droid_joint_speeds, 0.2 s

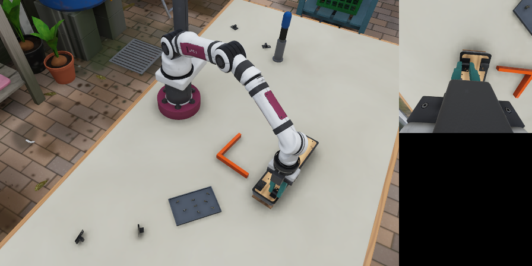R joints 25 60 57 -21 74 54, 487 -224 830, 0 0 -100, -99 17 0, 17. Camera 539 -804 1764, -31 55 -78, 87 49 1

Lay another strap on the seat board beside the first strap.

[-0.01, 0.05, -0.03, 0.01, -0.02, 0.01, 0.85]
